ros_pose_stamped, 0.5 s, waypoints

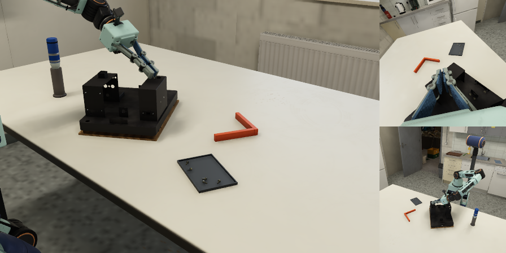R 538 -95 169, 5 -84 -55, -100 -5 0, 5. Base. Camera -203 -953 514, 66 62 -42, 69 -73 0
pose: {position: {x: 0.5381, y: -0.0955, z: 0.1690}, orientation: {x: 0.637, y: -0.605, z: 0.347, w: 0.327}}
gripper: {position: 0.0053}
base: {forward: 0.0000, left: 0.0000, turn_left: 0.000}

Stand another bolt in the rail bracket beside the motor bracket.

pose: {position: {x: 0.5307, y: -0.0979, z: 0.1768}, orientation: {x: 0.775, y: -0.557, z: 0.244, w: 0.172}}
gripper: {position: 0.0000}
base: {forward: 0.0000, left: -0.0002, turn_left: 0.000}
